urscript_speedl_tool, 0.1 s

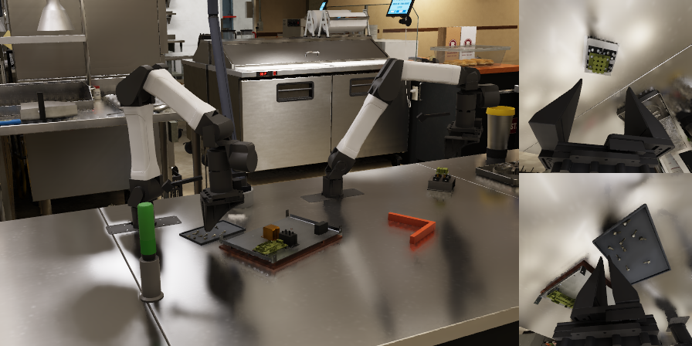R -140 506 1340, 4 100 -1, -31 3 95, 9. L 600 425 1771, 6 99 10, 43 -12 89, 74. Camera 1307, 0 26 96, 100 2 0

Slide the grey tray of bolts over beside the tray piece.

speedl(in_tool([0.044, -0.003, -0.010, 0.01, 0.01, 1.29]), a=5) # right
rq_move(223) # right
speedl(in_tool([0.000, 0.000, 0.000, 0.00, 0.00, 0.00]), a=5) # left
rq_move(2) # left
